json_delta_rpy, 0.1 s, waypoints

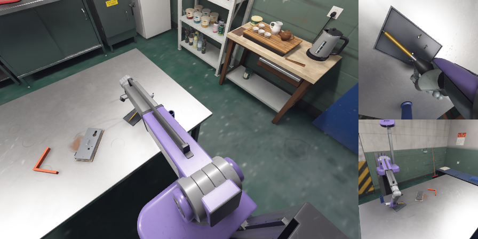R 648 -128 38, -86 -20 -47, 50 -18 -85, 0, tips 36 66 101, 19 31 74, 6 29 74, -8 26 69, -20 27 70. Base. Head -38 55. Camera 14 126 894, 45 -35 -82, -61 -79 0

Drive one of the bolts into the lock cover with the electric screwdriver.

{"arm": {"position": {"x": 0.7, "y": 2.1, "z": 0.3}, "rotation": {"roll": -0.3, "pitch": -0.2, "yaw": 0.2}, "thumb": {"thumb_x": -1.5, "thumb_y": 4.3, "thumb_z": -2.1}, "index": {"index_x": 1.0, "index_y": -1.1, "index_z": -10.1}, "middle": {"middle_x": 0.0, "middle_y": 0.2, "middle_z": -0.4}, "ring": {"ring_x": 0.1, "ring_y": 2.0, "ring_z": -17.9}, "little": {"little_x": 2.3, "little_y": 0.1, "little_z": -21.0}}, "base": {"forward": 0.0, "left": -0.5, "turn_left": 0.0}, "head": {"pan": 0.2, "tilt": 0.0}}
